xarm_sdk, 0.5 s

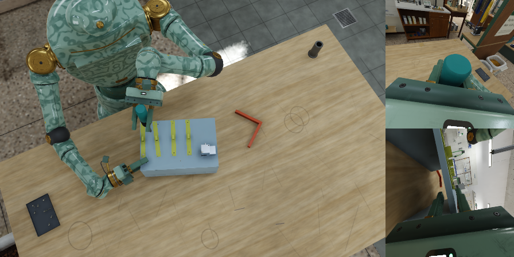R 606 -44 125, -8 100 0, 0 0 100, 30. L 575 -2 416, 77 -50 -38, -55 -84 -1, 33. Base. Camera 943 8 1384, -29 13 -95, 43 90 0
right.set_servo_cartesian([605.6, -44.3, 125.2, 90.0, -0.1, -175.5])
right.set_gripper_position(234)
left.set_servo_cartesian([574.9, -2.2, 416.4, -179.0, -67.6, -34.1])
left.set_gripper_position(256)
base.move(0.0, 0.0, 0.0)

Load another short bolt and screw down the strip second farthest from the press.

right.set_servo_cartesian([588.2, -74.1, 126.0, 89.9, -0.1, -175.5])
left.set_servo_cartesian([574.1, -2.1, 416.9, -179.0, -67.5, -34.1])
left.set_gripper_position(188)
